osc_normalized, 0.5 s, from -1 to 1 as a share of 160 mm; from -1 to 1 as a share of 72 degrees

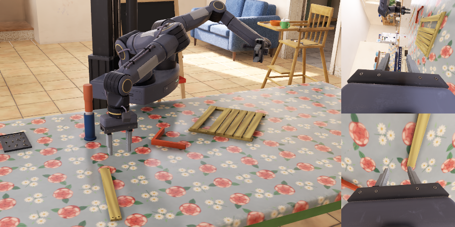R 235 -689 834, 0 0 -100, -68 -73 0, 52. L 521 225 981, 0 -100 0, -1 0 -100, 46. Base. Camera 802 -1833 1446, -30 88 -36, 94 33 2

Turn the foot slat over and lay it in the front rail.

[-0.112, -0.310, -0.194, 0.001, 0.001, -0.158, 0.05, 0.000, -0.002, 0.001, 0.000, 0.000, 0.000, 0.16, 0.000, 0.000, 0.000]
